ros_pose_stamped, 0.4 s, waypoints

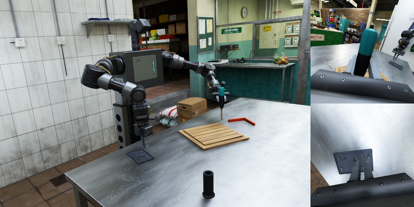R 497 -360 67, 2 5 -100, 99 -12 1, 10. L 604 214 205, 57 -82 0, -82 -57 0, 32. Base. Camera 1369 -1083 588, -71 66 -25, 69 72 -7
right_pose: {position: {x: 0.4970, y: -0.3603, z: 0.0673}, orientation: {x: -0.749, y: -0.662, z: -0.024, w: 0.014}}
right_gripper: {position: 0.0104}
left_pose: {position: {x: 0.6043, y: 0.2143, z: 0.2050}, orientation: {x: 0.629, y: -0.327, z: 0.626, w: 0.326}}
left_gripper: {position: 0.0320}
base: {forward: 0.0000, left: 0.0000, turn_left: 0.000}

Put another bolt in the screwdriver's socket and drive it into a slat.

right_pose: {position: {x: 0.4965, y: -0.3689, z: 0.0428}, orientation: {x: -0.744, y: -0.668, z: -0.001, w: 0.000}}
left_pose: {position: {x: 0.6059, y: 0.2188, z: 0.1881}, orientation: {x: 0.629, y: -0.326, z: 0.627, w: 0.325}}
left_gripper: {position: 0.0004}
